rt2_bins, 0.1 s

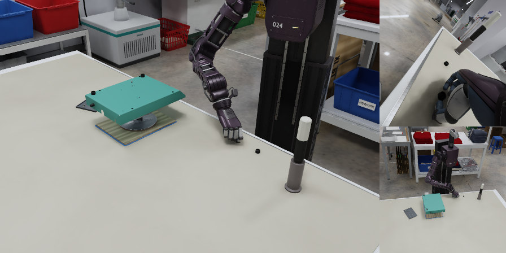R 375 -62 -3, 0 1 -100, 50 87 1, 15, tips 14 20 90, 14 59 91, 5 37 62, -8 34 55, -17 32 50. Base. Camera 1391 361 705, -74 -43 -51, -51 86 1

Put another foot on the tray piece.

0 128 128 128 128 128 128 218 129 132 128 129 125 128 128 128 128 128 128 128 128 128 128 128 128 128
